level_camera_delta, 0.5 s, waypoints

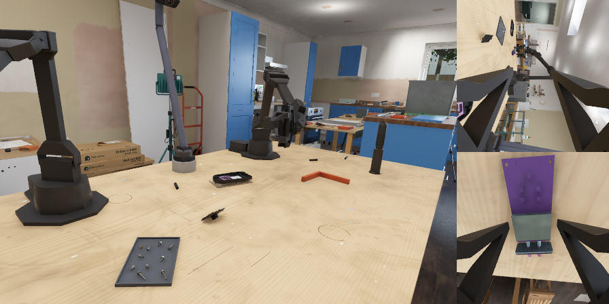R -469 301 354, -2 100 -3, 88 0 -48, 64. L 149 120 873, -66 1 -75, 0 -100 0, 52. Camera 337, 1 23 97, 100 -4 0

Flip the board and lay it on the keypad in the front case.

R500508501 L500500500501499499501
